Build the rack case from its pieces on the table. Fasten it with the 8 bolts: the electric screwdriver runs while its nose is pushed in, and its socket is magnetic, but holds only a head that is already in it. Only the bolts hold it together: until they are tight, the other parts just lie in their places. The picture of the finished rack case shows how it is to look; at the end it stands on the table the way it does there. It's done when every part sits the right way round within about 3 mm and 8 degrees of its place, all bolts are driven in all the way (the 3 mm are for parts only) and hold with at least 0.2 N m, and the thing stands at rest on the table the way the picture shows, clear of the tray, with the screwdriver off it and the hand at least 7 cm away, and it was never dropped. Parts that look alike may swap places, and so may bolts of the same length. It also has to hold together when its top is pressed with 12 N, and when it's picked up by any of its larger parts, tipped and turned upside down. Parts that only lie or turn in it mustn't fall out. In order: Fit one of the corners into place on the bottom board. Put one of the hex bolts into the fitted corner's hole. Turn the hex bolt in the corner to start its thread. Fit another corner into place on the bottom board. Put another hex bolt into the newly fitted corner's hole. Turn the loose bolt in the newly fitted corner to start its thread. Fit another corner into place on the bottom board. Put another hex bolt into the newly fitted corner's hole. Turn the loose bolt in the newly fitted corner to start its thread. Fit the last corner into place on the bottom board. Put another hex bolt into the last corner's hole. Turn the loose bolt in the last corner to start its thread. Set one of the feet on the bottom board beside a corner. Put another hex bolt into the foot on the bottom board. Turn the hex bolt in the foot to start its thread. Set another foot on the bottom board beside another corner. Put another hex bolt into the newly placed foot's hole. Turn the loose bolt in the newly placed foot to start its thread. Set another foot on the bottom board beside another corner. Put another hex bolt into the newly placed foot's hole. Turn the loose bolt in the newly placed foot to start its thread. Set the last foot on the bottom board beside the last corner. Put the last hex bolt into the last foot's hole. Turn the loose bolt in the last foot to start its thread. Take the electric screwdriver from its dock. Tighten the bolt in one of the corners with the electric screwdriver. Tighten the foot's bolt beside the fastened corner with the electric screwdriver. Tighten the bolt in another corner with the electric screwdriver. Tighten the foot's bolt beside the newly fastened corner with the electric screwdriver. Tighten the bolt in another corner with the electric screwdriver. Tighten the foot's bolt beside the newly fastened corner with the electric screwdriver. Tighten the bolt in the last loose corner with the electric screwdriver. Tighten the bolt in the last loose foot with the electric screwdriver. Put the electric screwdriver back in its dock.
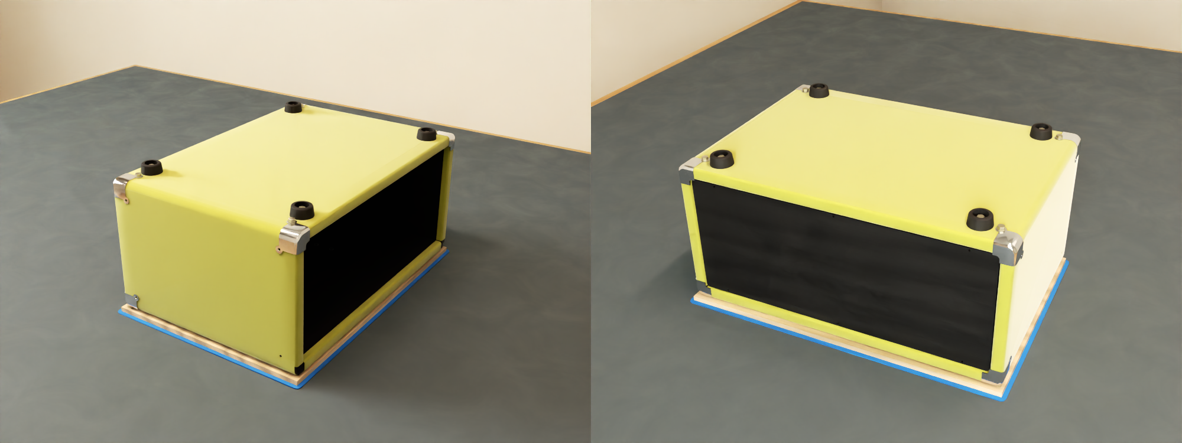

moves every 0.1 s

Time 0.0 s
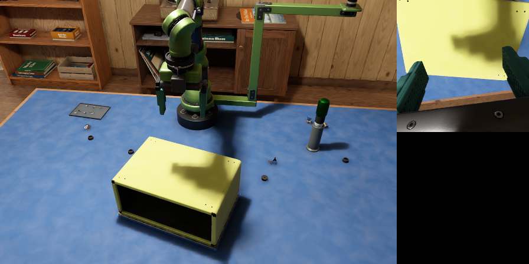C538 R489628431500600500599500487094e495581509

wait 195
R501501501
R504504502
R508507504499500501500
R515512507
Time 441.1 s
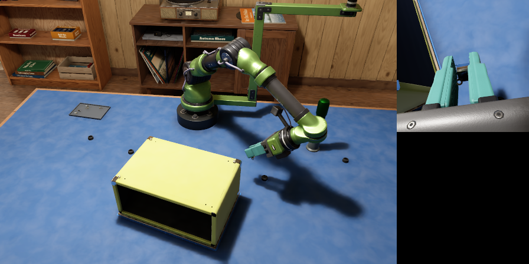C538 R539679451433565536560519578018e526609481

R495464470475540501500
R494466468477541501500
R493469465478541501500
R491478462479541501500
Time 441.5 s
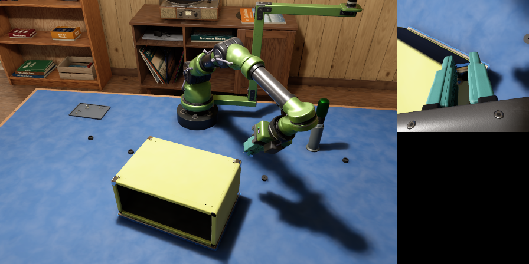C538 R535662435460581544591540509018e521608479

R490488460479542501500
R489496460480542501500
R487501460482542501500
R486503462484541500500
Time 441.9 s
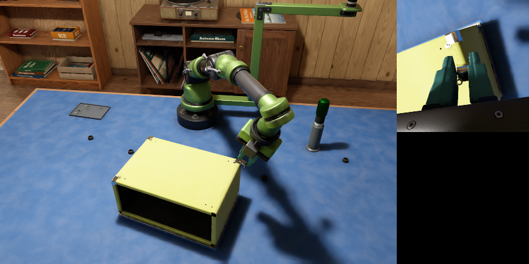C538 R530659418484592535574535442018e516616472

R485503464484539499500
R484502465485538497500
R484500465486538496500e475501495
R483502463487538496500
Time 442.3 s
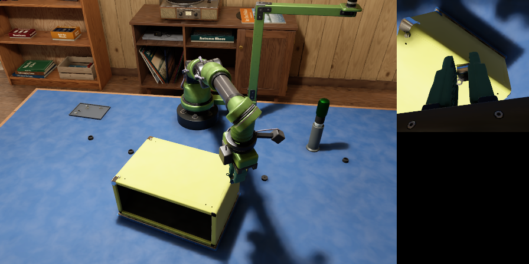C538 R523660404503598518528516405018e506619469

R481505461487538495500
R482509462488535494500
R485511465489531493500
R490512473492523494500
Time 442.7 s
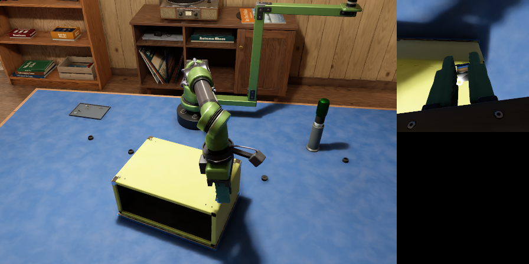C538 R515663388514599495476499403018e499621467

R494511482495515496500
R497510490497508498500
R499507496
R500503499
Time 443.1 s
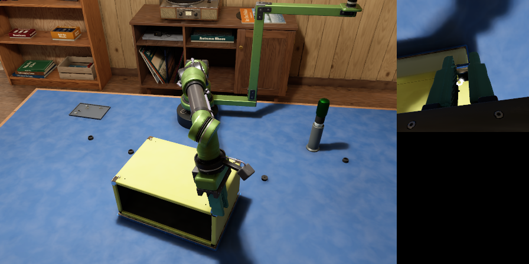C538 R513667384517598488461496408018e496621467

hold
hold
hold
hold
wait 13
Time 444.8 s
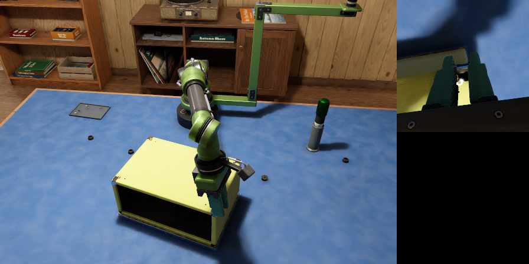C538 R513667384517598488462495408018e496621467

R499503501499500499500
R499505502499500498500
R499505502
R499504501
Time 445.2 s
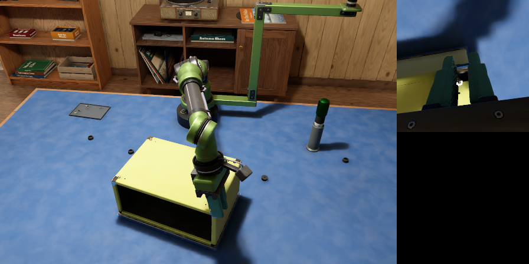C538 R512669384519597487462495408018e493618469

R500503502
R499501502
R499500502
hold
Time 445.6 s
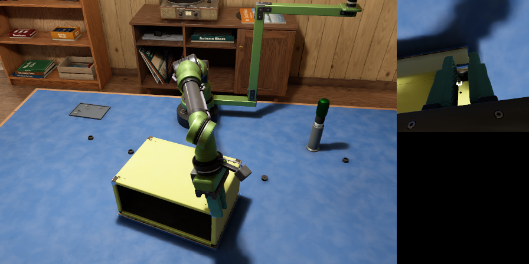C538 R512669385519597487462495408018e492616469

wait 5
R500500500500500500506
hold
hold
hold
